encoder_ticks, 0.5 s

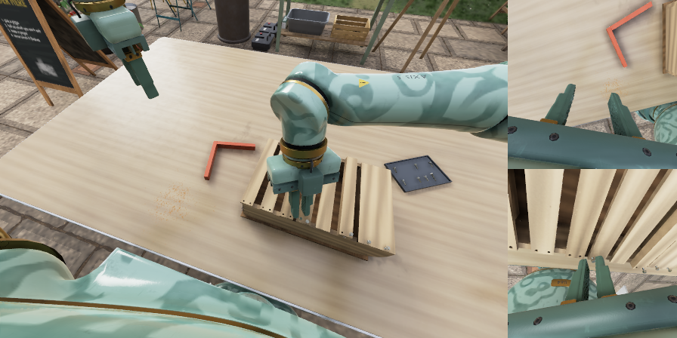R joints 110 9 -98 107 -103 113 30, 351 -25 109, -33 -22 -92, 49 -87 4, 11. L joints 148 66 -115 114 -109 119 -25, 452 331 245, -1 0 -100, -50 -86 1, 49. Torso joints 199. Base. Head 18 57. Camera 197 22 458, 52 17 -84, 31 -95 0
3304,2156,929,3262,877,3333,2385,11,3730,2795,736,3342,807,3404,1764,49,199,0,0,2048,2252,2695

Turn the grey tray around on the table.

3336,2163,949,3263,900,3359,2369,11,3730,2795,736,3342,807,3404,1764,49,199,0,0,2048,2252,2695
